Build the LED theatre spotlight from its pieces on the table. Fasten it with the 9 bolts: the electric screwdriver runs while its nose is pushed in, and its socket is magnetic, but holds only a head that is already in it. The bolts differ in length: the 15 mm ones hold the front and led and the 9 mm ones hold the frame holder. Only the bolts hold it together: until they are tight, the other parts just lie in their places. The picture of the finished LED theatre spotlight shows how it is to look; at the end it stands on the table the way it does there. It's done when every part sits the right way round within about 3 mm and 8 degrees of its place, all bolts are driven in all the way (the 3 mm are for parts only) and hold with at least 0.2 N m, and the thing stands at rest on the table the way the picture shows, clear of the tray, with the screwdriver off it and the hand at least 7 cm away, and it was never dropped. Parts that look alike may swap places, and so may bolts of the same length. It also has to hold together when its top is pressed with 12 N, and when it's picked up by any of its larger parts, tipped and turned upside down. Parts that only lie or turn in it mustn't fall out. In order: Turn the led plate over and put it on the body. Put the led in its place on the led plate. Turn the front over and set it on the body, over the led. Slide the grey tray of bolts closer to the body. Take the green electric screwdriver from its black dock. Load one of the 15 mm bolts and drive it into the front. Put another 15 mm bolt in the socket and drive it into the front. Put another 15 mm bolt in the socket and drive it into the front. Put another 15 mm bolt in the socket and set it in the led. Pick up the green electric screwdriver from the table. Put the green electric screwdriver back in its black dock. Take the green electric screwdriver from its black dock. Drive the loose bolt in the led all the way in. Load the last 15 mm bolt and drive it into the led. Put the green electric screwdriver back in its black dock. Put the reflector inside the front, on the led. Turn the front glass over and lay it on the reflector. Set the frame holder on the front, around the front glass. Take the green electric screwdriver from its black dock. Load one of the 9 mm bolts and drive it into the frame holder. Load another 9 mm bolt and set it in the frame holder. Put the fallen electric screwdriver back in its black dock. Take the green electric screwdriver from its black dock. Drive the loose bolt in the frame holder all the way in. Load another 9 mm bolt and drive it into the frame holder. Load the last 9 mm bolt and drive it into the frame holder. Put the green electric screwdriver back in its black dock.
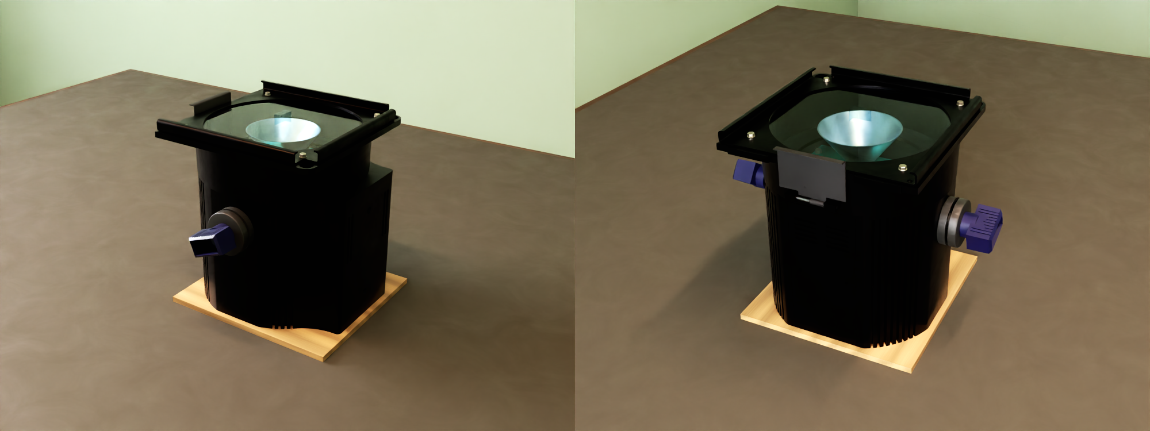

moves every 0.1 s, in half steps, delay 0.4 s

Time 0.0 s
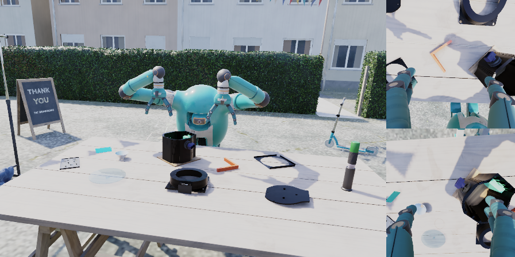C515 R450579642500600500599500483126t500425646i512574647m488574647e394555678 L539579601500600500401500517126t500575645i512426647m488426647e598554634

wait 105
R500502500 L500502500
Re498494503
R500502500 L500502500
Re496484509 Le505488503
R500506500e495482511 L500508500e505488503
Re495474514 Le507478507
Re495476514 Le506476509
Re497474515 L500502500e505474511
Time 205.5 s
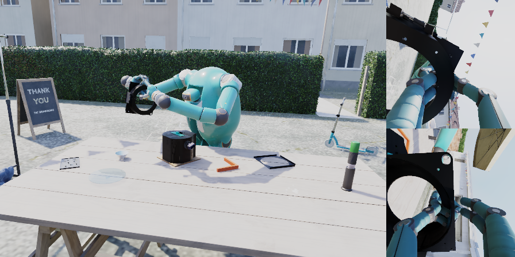C515 R429541651564502423517402512036t500473646i512526646m488526647e414569761 L426540641436473572502406467001t500509643i512491645m488490645e536574598

Rt500505500i500495500m500495500
Rt500504500i500497500m500496500
Rt500503499
Rt500509497i500492498m500493498
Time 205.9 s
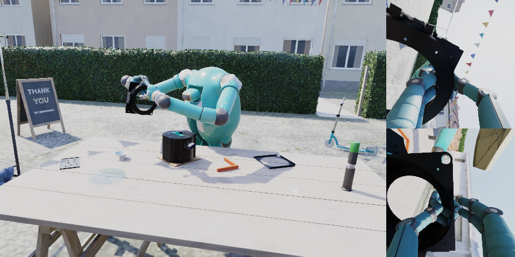C515 R429541651564502423517402512026t500477645i512520647m488521646e414569761 L426540641436473572502406467001t500509643i512491645m488490645e536574598

Rt500514494i500488496m500489496
Rt500511496i500490497
Rt500514494i500488495m500488495
Rt500513494i500488495m500488495
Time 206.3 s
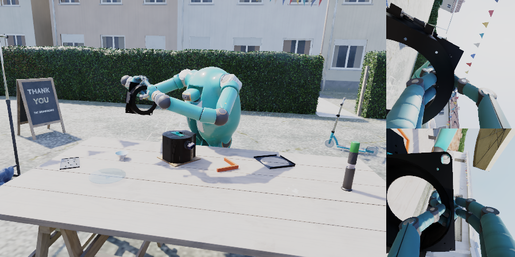C515 R429541651564502423517402512018t500482645i512517646m488517646e414569761 L426540641436473572502406467001t500509643i512491645m488490645e536574598

Rt500513494
Rt500514494i500487495m500488496
hold
Rt500514493m500487495
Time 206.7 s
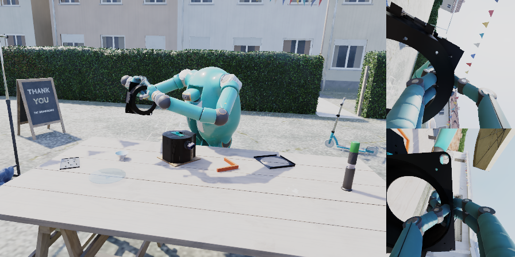C515 R429541651564502423517402512000t500492641i512509644m488509644e414569761 L426540641436473572502406467001t500509643i512491645m488489645e536574598

Rt500515492i500485494m500486494
hold
hold
hold
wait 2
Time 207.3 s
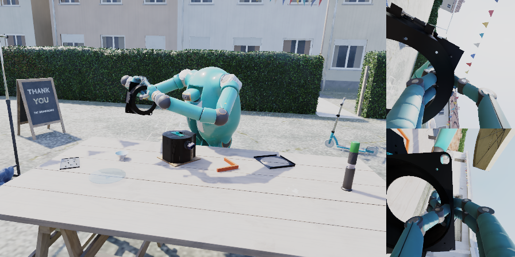C515 R428541651564502423517402512000t500492642i512509645m488509645e414569761 L426540641436473572502406467001t500509643i512491645m488489645e536574599

hold
hold
hold
hold
hold
hold
hold
hold
Ri500485493
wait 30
L502498501500500500500t500485492i500510496m500514494
L502502501t500493497i500504499m500506498
L502506501t500501500i500499500m500499500
Rm500487495 L500510503t500502500i500498500m500498500
L500512503t500500499i500501500m500501500
Rm500488495 L500514503t500500499i500500499m500499500
Rt500516491i500485492m500489495 L502514501t500503500i500498500m500497500
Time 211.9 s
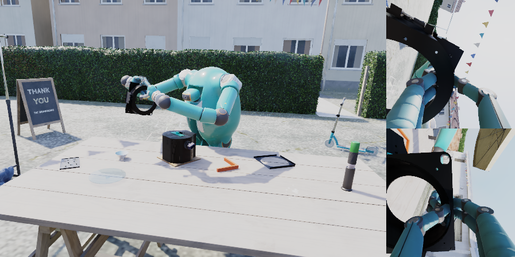C515 R429541651564502423517402512000t500492642i512508645m488509645e414569761 L426541641436473572502406467002t500509643i512490645m488489645e536574599

Rt500517491m500490495 Lt500515501i500485500m500486501
L500506500t500522501i500480501m500484501
L506502492t500518501i500485501m500487501
L515502481t500508501m500492501
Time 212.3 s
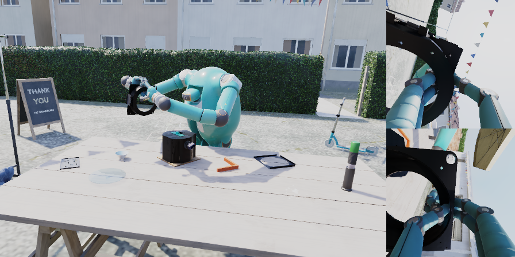C515 R428541651564502423517402512000t500491643i512509645m488507645e414569761 L427543642436473572503406467006t500512643i512489645m488488645e537575599

L526502469t500501501i500498501
L533502462
L531500463t500499500
L523498470
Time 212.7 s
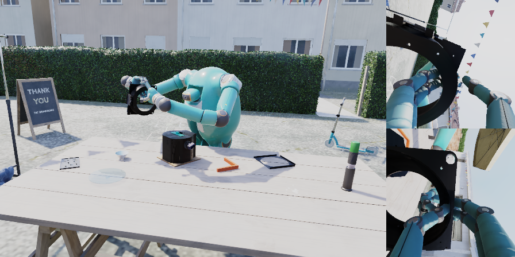C515 R428541651564502423517402512000t500491643i512508645m488507645e414569761 L427544641436473572502406467043t500532645i512471646m488473646e537576599

L514500480
hold
hold
hold
